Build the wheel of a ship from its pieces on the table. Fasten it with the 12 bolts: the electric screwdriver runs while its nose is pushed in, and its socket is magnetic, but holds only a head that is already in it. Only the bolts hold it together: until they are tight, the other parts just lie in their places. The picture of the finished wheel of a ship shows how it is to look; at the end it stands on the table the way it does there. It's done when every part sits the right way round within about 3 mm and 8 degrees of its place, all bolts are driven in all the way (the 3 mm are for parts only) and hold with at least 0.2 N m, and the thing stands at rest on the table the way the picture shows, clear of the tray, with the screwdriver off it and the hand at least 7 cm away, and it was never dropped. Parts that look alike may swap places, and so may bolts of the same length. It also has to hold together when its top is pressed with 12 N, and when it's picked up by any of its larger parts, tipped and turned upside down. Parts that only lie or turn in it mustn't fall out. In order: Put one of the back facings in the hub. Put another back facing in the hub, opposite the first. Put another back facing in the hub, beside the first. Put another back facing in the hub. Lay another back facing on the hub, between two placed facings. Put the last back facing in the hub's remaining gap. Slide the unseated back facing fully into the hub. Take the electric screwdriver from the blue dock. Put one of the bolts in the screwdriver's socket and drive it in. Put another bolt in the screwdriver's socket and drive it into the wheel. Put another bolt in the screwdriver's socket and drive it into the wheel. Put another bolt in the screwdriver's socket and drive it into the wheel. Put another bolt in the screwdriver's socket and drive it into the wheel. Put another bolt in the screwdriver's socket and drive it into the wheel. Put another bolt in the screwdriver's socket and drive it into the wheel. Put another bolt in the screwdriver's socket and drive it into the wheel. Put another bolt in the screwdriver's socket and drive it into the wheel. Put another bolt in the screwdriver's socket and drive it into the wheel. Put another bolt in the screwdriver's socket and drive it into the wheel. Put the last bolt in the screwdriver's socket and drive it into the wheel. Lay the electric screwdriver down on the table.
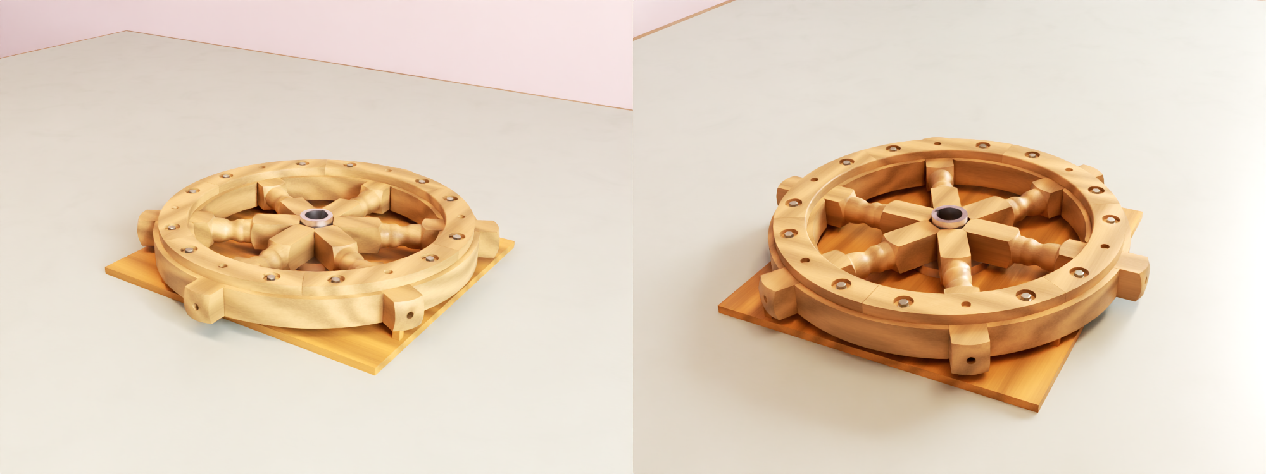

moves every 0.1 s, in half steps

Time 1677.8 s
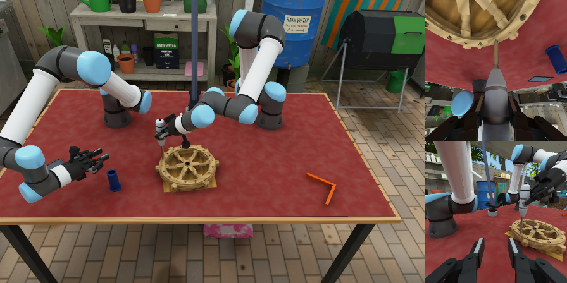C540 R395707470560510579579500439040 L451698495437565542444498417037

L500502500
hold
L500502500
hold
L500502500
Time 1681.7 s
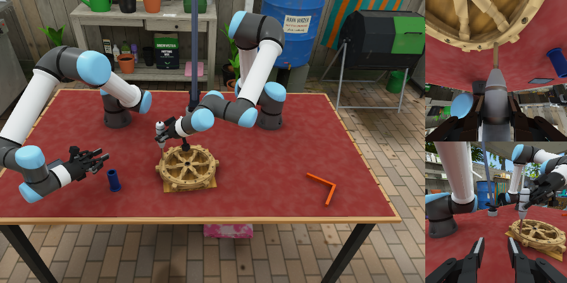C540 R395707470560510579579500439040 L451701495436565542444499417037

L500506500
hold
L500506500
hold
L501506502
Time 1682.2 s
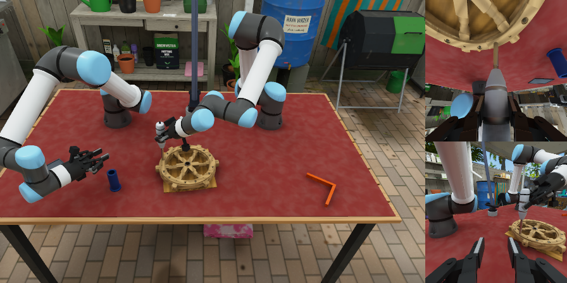C540 R395707470560510579579500439040 L451701495436565542444499417037

hold
hold
L500506500
hold
hold
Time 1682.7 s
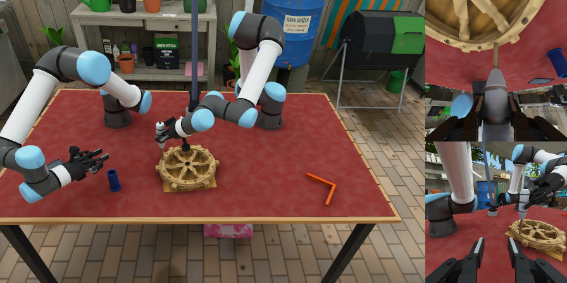C540 R395707470560510579579500439040 L451702495436565542444498417037

hold
hold
L500506500
hold
hold
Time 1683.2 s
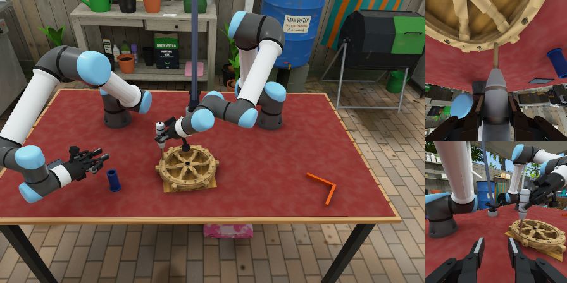C540 R395707470560510579579500439040 L451702495436565542444499417037

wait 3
L500502500
L500498500
L500498500500496500500
L500498500500492500500
L500496500
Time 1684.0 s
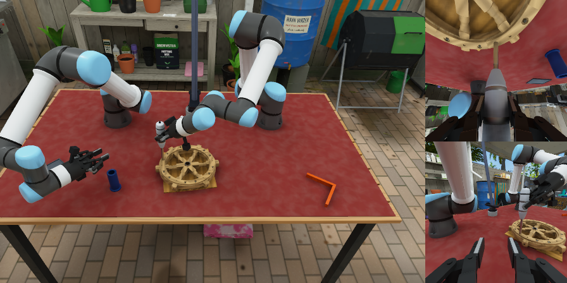C540 R395707470560510579579500439040 L451701495435565540447499415037

L501494502498496501500
L500492500500494500500
L500492500500494500500
L500494500
hold
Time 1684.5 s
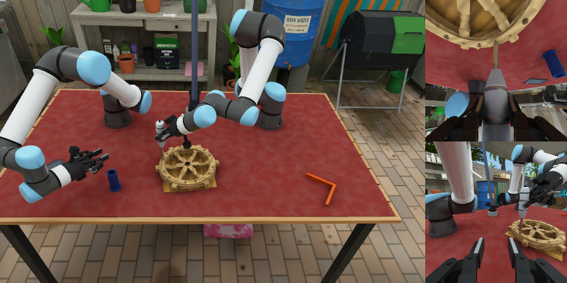C540 R395707470560510579579500439040 L451700495434565537450498414037

hold
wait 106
L500494500
L500480500
L508464504499500498500
L524452515499502490500
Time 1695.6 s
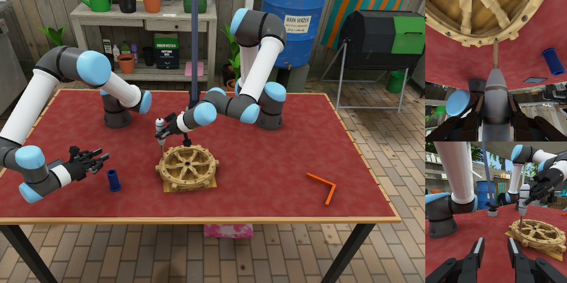C540 R395707470560510579579500439040 L451696496434565537450498414037

L545454524496504482500
L566472536492506471500
L584492546490508461500
L592506550488510455500
L593514552485512452500
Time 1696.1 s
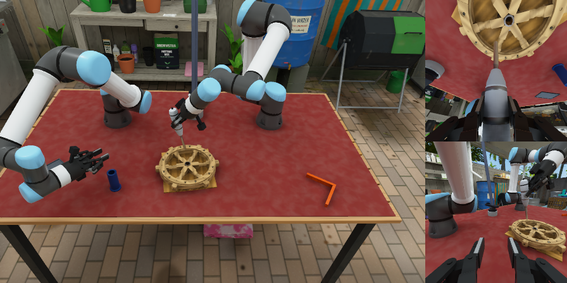C540 R395707470561510579579500439040 L470691506457583534446506416037

L593522552483512451500
L591526548479510452500
L593528547475510454500
L594526549473510454500
L591526548472510457500
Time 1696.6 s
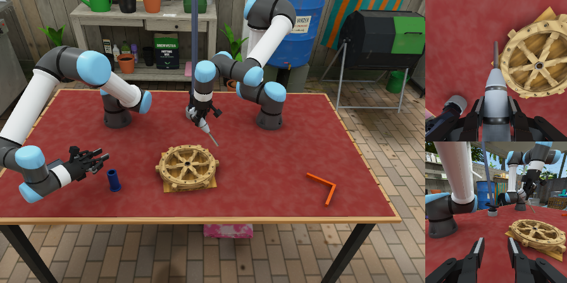C540 R395707470561510579579500439040 L495698520498598518443513419037

L587528548470510458500
L587534548468510458500
L584542544465512461500
L579550542464512464500
L575556539463512467500
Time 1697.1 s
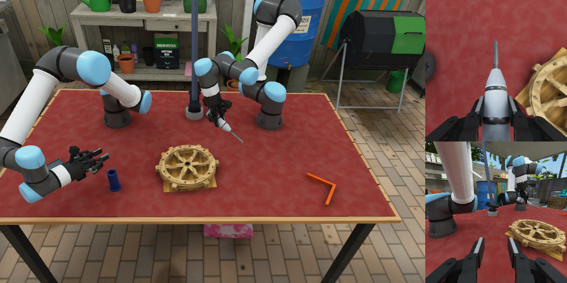C540 R395707470560510579579500439040 L517709532533593487440510421037

L570562535461514469500
L562568531461514474500
L549574525467512478500
L536580519475510483500
L519572510484506491500
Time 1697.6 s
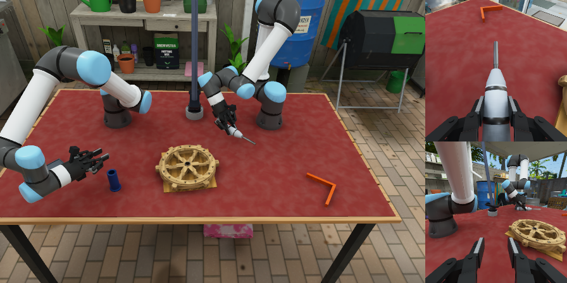C540 R395707470560510579579500439040 L532729540549575456433501426037

L508560506492504496500
L503546503
L501532502
L500524500
L500518500
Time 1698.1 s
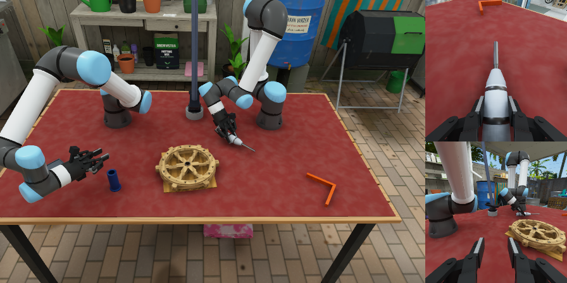C540 R395707470560510579579500439040 L533741540550573453432500427037

hold
hold
L500502500
hold
hold
hold
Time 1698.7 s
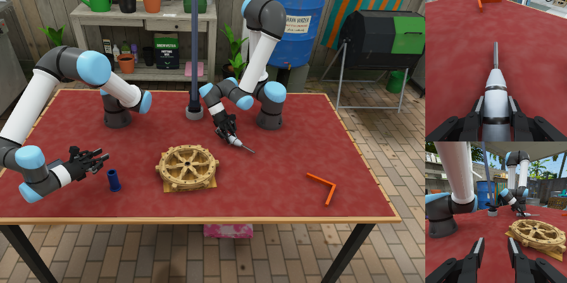C540 R395707470560510579579500439040 L533742540549573453432499427037

L500502500499500498515
L500502500499500498509
hold
L500500500497500499500
hold
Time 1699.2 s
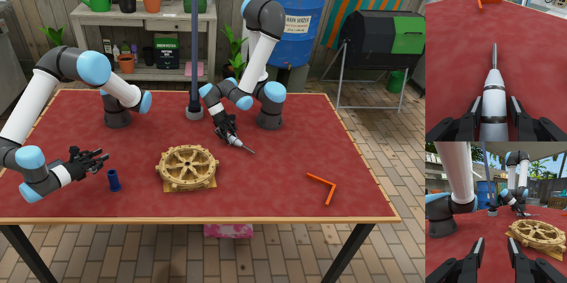C540 R395707470560510579579500439040 L533742540550573453432499427046

hold
L500496500
L500484500
L499468503
L493448509
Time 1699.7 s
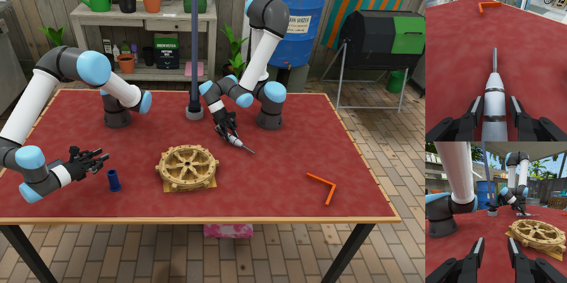C540 R395707470560510579579500439040 L533737541550573452431499427046

L486434514500500500516
L480426520
L476426523
L476434521501498497500
L481448517
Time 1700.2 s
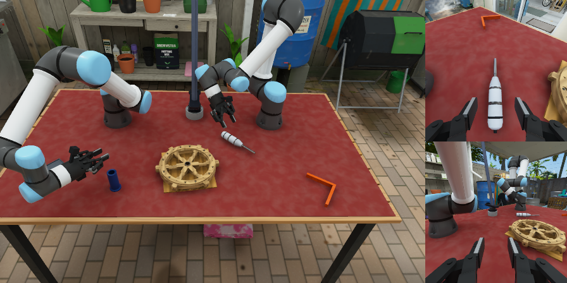C540 R395707470560510579579500439040 L527718546550572452431499427062

L486462514
L491476510
hold
L498498501
L500500500
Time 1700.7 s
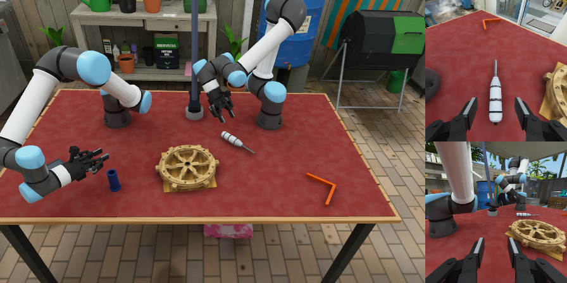C540 R395707470560510579579500439040 L525714548550572453432500427062

hold
hold
hold
hold
hold
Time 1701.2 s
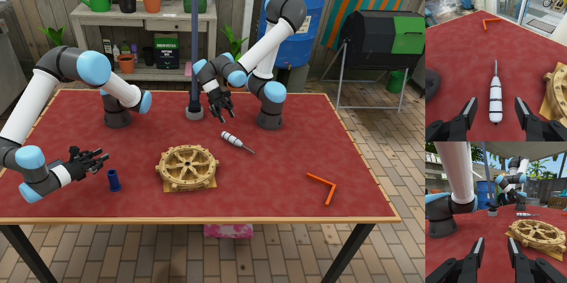C540 R395707470560510579579500439040 L525714548550572453432500427062

hold
hold
hold
hold
hold
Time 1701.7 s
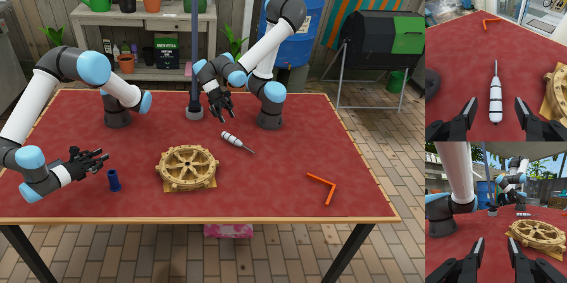C540 R395707470560510579579500439040 L525714548550572453432500427062

done
